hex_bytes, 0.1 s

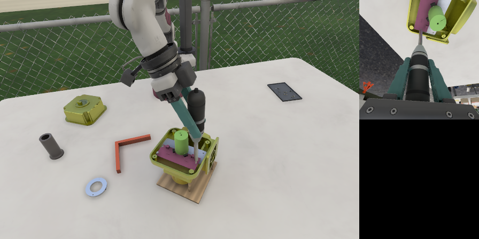R 28 291 318, 42 90 -12, 29 -1 96, 36. Camera 561, -2 65 76, 100 4 0

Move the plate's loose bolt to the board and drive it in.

80080A804800800800FFF
